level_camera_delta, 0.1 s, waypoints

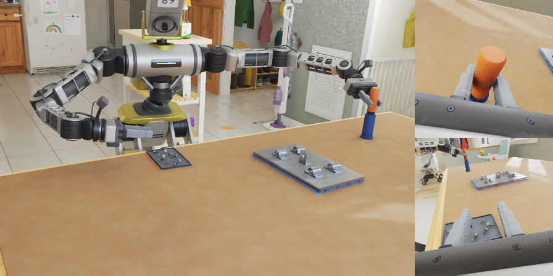R -156 418 1195, 97 10 24, 25 -12 -96, 44. L 626 388 1540, 32 42 -85, -94 0 -35, 30. Base. Camera 1285, 2 34 94, 100 -4 0

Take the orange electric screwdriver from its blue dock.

R500500500500501500500 L500474502501501500490 B500500500
